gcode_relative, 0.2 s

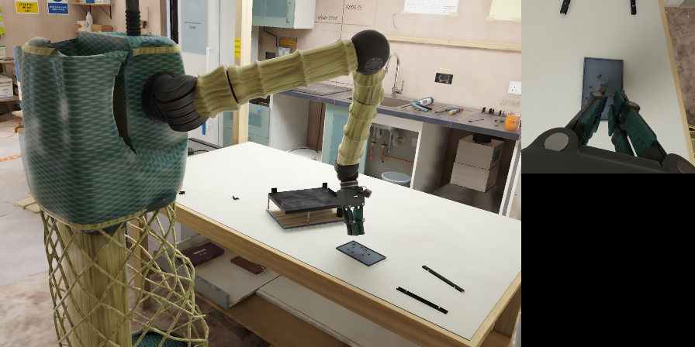R 598 -489 82, -13 -37 -92, -94 33 0, 12. Base. Camera -679 -1275 800, 67 66 -34, 71 -70 4

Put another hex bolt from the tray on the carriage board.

G91 G1 X-7.9 Y-35.2 Z-13.1 A-1.6 B1.0 C1.9 S12.3
